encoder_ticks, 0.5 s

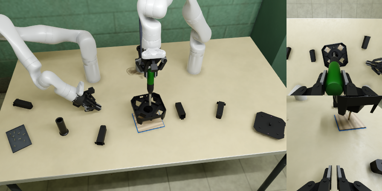R joints -70 64 -59 125 19 34 95, 357 -297 60, 1 70 -72, 100 0 0, 10. L joints 54 35 35 48 -20 102 -29, 472 -19 380, -1 0 -100, 0 -100 0, 31. Camera 1292 -143 1121, -68 7 -73, 12 99 -1
1250,2777,1377,3465,2269,2430,3130,10,2665,2449,2444,2589,1822,3213,1719,31

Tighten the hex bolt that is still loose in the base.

1250,2778,1377,3465,2269,2430,3131,10,2650,2470,2467,2572,1799,3211,1741,0
